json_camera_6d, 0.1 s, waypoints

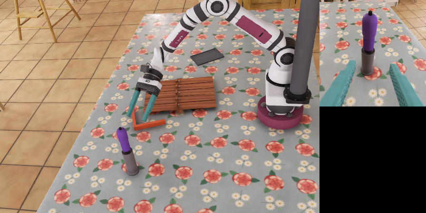R -81 33 1208, -35 91 -20, -85 -23 47, 56. Camera 959, -14 -76 -64
{"arm": {"position": [-0.081, 0.033, 1.208], "rotation": [-0.383, -0.337, -0.860, -0.853, -0.228, 0.470], "gripper": 0.056}}

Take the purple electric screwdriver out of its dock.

{"arm": {"position": [-0.099, 0.061, 1.175], "rotation": [-0.339, -0.314, -0.887, -0.901, -0.164, 0.402], "gripper": 0.056}}
